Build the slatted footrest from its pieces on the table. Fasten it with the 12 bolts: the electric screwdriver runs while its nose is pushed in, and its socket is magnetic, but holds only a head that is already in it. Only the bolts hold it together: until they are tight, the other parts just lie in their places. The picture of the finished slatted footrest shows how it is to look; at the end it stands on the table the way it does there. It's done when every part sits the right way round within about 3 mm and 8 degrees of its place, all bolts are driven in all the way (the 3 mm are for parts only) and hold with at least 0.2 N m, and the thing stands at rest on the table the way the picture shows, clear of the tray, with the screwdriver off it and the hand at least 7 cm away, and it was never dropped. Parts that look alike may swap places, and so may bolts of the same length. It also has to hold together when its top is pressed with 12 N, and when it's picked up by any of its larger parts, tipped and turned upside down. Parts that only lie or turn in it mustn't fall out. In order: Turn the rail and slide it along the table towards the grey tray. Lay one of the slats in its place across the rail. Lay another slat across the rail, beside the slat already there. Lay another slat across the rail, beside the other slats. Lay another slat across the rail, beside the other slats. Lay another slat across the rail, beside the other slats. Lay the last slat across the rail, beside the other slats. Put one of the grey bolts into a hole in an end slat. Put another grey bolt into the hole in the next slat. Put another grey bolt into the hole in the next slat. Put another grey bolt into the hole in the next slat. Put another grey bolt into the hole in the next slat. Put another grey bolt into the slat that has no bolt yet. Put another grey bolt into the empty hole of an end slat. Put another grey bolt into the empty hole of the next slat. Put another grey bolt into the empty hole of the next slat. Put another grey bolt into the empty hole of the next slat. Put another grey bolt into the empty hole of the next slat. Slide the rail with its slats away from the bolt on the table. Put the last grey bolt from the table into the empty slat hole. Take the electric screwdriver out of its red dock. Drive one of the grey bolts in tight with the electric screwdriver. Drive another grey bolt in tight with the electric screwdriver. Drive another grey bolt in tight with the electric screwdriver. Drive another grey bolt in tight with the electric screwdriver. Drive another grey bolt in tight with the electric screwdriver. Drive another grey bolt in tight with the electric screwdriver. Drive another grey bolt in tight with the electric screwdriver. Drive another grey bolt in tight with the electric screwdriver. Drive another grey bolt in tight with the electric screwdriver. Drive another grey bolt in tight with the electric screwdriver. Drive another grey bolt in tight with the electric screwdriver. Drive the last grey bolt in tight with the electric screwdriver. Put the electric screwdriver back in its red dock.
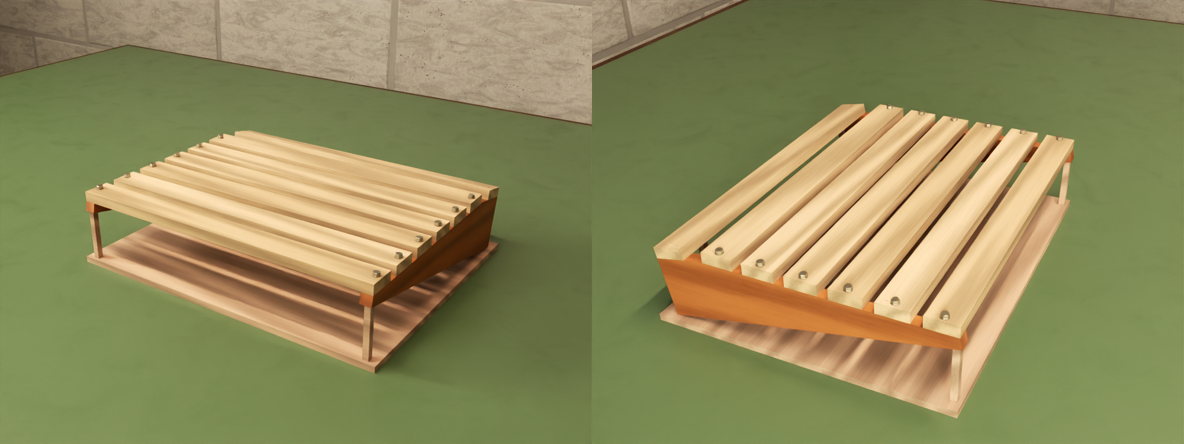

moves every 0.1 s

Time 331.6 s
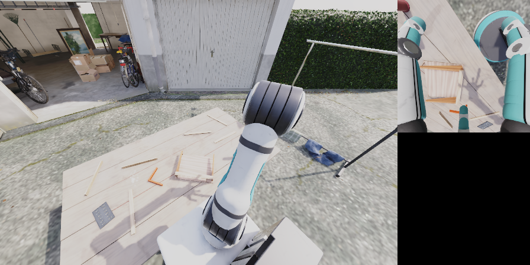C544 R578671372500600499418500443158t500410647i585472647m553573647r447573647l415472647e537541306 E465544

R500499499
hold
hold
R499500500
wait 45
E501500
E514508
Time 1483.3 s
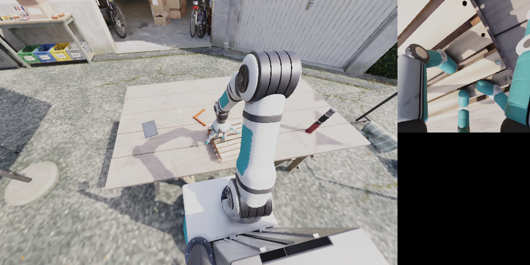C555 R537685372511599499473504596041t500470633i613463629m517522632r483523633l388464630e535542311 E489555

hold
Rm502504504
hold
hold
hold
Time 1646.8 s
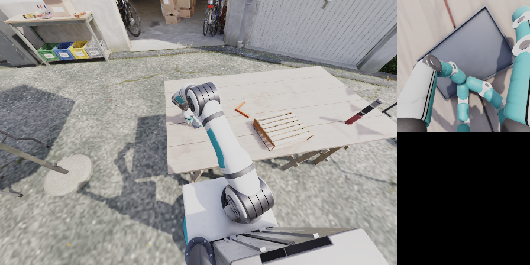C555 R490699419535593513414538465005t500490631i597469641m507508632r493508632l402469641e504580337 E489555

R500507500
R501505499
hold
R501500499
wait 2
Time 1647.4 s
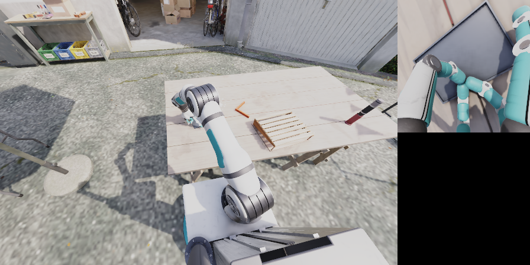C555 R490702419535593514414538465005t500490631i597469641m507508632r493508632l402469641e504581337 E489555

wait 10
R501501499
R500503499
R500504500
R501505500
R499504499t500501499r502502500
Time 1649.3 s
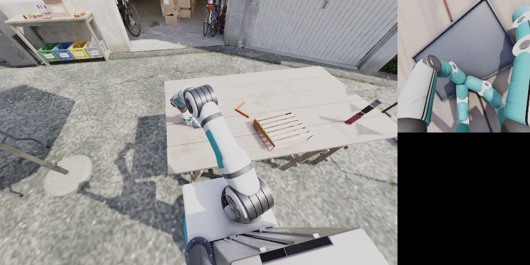C555 R488702419537592514415540465003t500491631i597469641m507506631r493506631l402469641e502582337 E489555

R497496497502500496500
R496497496502500496500
R496498497r503500499
R497501498500500501500t500500501m497500498
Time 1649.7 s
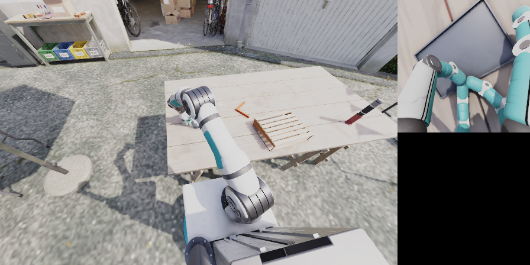C555 R487701418542589517417545466005t500491630i597469641m507508633r492508633l402469641e500583336 E489555

R499503499498500505500m496500498
R500503499496500510500t500501500m497499498r503499498
R500502498494500513500m497500499r503500499
R499502498494500514500m497501500
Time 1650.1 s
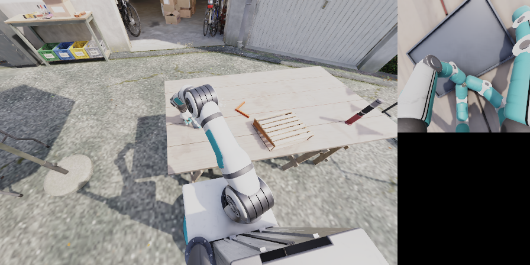C555 R486702418531594512413533464003t500491631i597469641m508505631r492505631l402469641e503582337 E489555

R499502498494500514500r504502501
R499502498495500512500r504502500
R501501499497500508500
R501499499498500504500m498500500
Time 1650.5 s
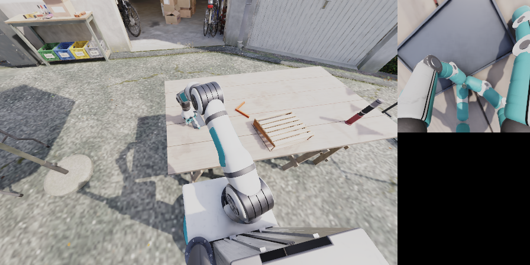C555 R485703417515599505409516462002t500491631i597469641m507506631r493505631l402469641e507580339 E489555

R502496499499500502500
R503491500
R503486500500500501500
R502482500497500506500r500499499
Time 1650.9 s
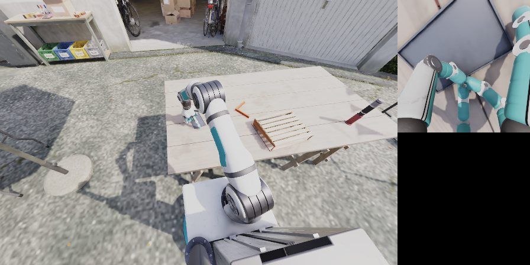C555 R485700417513599504408514462001t500491631i597469641m506506632r495507631l402469641e509578338 E489555

R502482499495500512500
R502487500496500511500
R501494500
Rt500501500
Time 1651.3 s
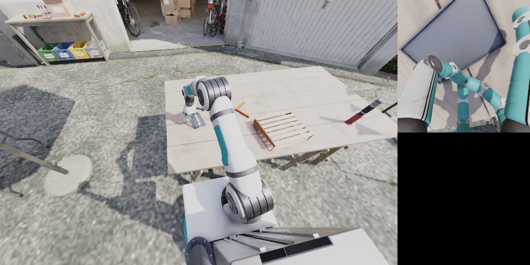C555 R485695417500600499408500462001t500491631i597469641m505506632r494506631l402469641e513575338 E489555

Rr500499500
hold
hold
Rm500499499
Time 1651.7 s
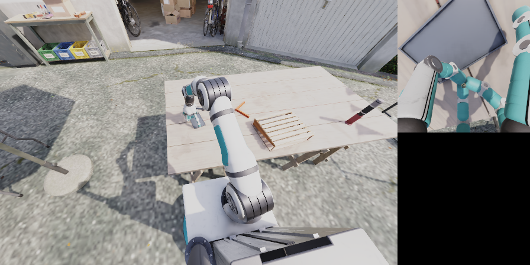C555 R485695417500600499408500462001t500492631i597469641m505506632r494506631l402469641e513575338 E489555

Rt500501499
hold
hold
hold
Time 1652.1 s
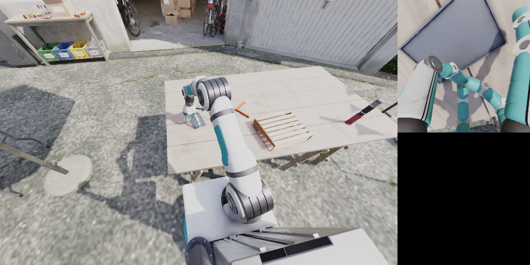C555 R485695417501600499408500462001t500492631i597469641m506506632r494506631l402469641e513575338 E489555

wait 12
Rt500502499
hold
hold
hold
hold
hold
Rm500498499
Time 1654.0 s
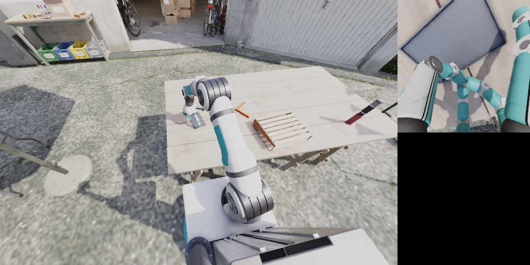C555 R485695417501600499408500462001t500492631i597469641m506506632r494506631l402469641e513575338 E489555

hold
hold
hold
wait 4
R503497498500502500500
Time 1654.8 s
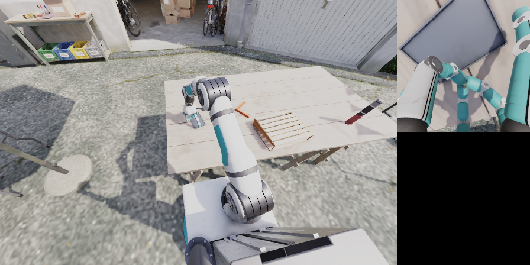C555 R485695417501600499408500462001t500492631i597469641m507506632r494506631l402469641e513575338 E489555

R507492497500504500500
R513485495500508500500m499499499
R520477492500513500500
R526470489500517500500
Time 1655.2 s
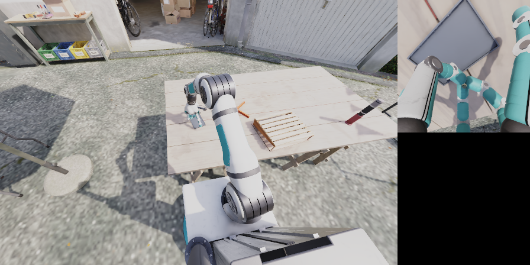C555 R488691416501600499405500470001t500492631i597469641m507506632r494506631l402469641e516569335 E489555

R532465487500521500500
R537465485500524500500
R540468483500526500500
R543474482499527500500r500499500
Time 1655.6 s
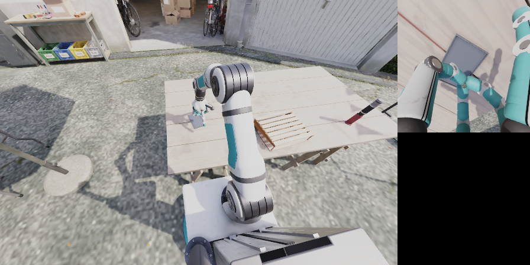C555 R504676409500600500400500507001t500492631i597469641m506506632r494506631l402469641e524556327 E489555

R545481481499529500500
R547489481499531500500
R550495481500532500500
R552499480500533500500
